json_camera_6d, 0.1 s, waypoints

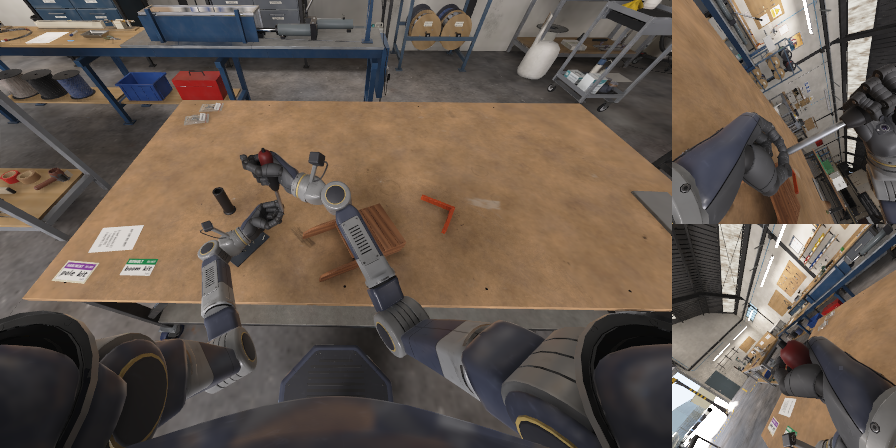R -224 -123 519, -97 17 -16, -23 -84 49, 0, tips 35 65 102, 20 38 68, 5 37 68, -9 32 64, -21 30 62. L -152 -35 672, 98 -11 -16, 0 82 -57, 0, tips 17 -41 106, 19 -53 107, 7 -45 63, -10 -43 56, -22 -42 51. Base. Head 0 55. Camera 698, 0 -57 -82
{"right": {"position": [-0.224, -0.123, 0.519], "rotation": [0.045, -0.515, -0.856, -0.228, -0.839, 0.493], "gripper": 0.000, "thumb": [0.035, 0.065, 0.102], "index": [0.020, 0.038, 0.068], "middle": [0.005, 0.037, 0.068], "ring": [-0.009, 0.032, 0.064], "little": [-0.021, 0.030, 0.062]}, "left": {"position": [-0.152, -0.035, 0.672], "rotation": [-0.197, -0.562, -0.803, 0.000, 0.819, -0.573], "gripper": 0.000, "thumb": [0.017, -0.041, 0.106], "index": [0.019, -0.053, 0.107], "middle": [0.007, -0.045, 0.063], "ring": [-0.010, -0.043, 0.056], "little": [-0.022, -0.042, 0.051]}, "base": [0.000, 0.000, 0.000], "head": [-0.001, 0.958]}

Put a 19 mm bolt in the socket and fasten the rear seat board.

{"right": {"position": [-0.222, -0.125, 0.518], "rotation": [0.051, -0.526, -0.849, -0.222, -0.835, 0.504], "gripper": 0.000, "thumb": [0.033, 0.072, 0.097], "index": [0.021, 0.046, 0.055], "middle": [0.005, 0.043, 0.055], "ring": [-0.011, 0.041, 0.053], "little": [-0.022, 0.039, 0.048]}, "left": {"position": [-0.152, -0.036, 0.671], "rotation": [-0.196, -0.561, -0.804, 0.002, 0.820, -0.573], "gripper": 0.000, "thumb": [0.021, -0.058, 0.095], "index": [0.022, -0.038, 0.097], "middle": [0.007, -0.045, 0.063], "ring": [-0.010, -0.043, 0.055], "little": [-0.022, -0.041, 0.051]}, "base": [0.000, 0.000, -0.001], "head": [-0.007, 0.961]}
